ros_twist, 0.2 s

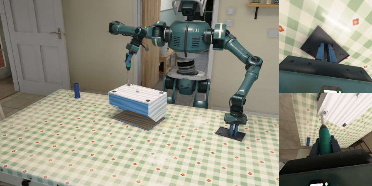R 358 -345 344, 22 -38 -90, 87 49 0, 34. L 504 359 15, 0 -1 -100, 25 -97 1, 11. Base. Camera 1869 270 757, -88 -31 -36, -33 94 0

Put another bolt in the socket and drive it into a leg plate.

right_twist: {linear: {x: 0.000, y: -0.001, z: -0.002}, angular: {x: 0.00, y: 0.00, z: 0.00}}
right_gripper: {position: 0.001}
left_twist: {linear: {x: 0.000, y: 0.000, z: 0.002}, angular: {x: 0.00, y: 0.00, z: 0.00}}
left_gripper: {position: 0.008}
cmd_vel: {linear: {x: 0.000, y: 0.000}, angular: {z: 0.00}}
